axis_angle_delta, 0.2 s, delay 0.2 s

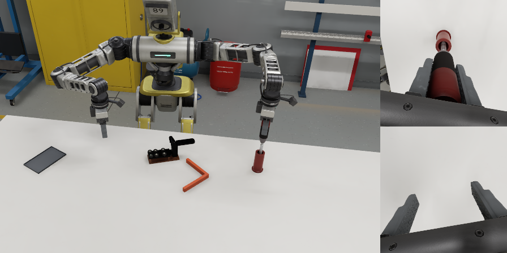R 429 -230 115, 0 0 -100, 97 26 0, 80. L 527 433 214, 0 0 -100, 97 -25 0, 33. Base. Camera 1684 150 1055, -81 -1 -59, -3 100 2

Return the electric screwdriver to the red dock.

right position: 0.0 0.0 0.0
left position: 0.0 0.0 -4.7; rotation: -0.47 -0.86 0.17 0.1; gripper: 1.0
base: 0.0 0.0 0.0
